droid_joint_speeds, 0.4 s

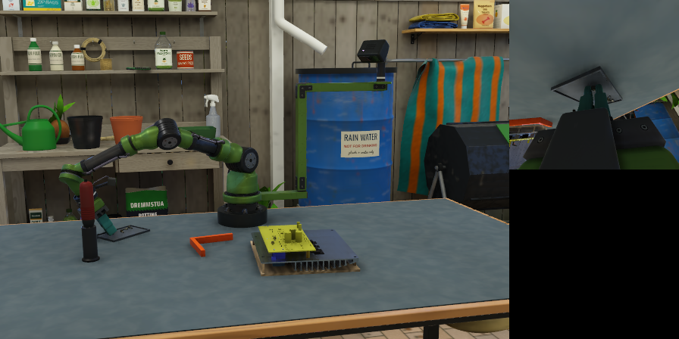R joints 55 66 -44 66 -6 110 -65, 73 -435 21, -19 46 -86, -92 -39 0, 8. Camera 1863 -316 510, -97 19 -17, 19 98 -1

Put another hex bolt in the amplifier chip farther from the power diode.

[-0.10, -0.24, -0.05, 0.16, -0.05, 0.03, 0.03, 1.00]
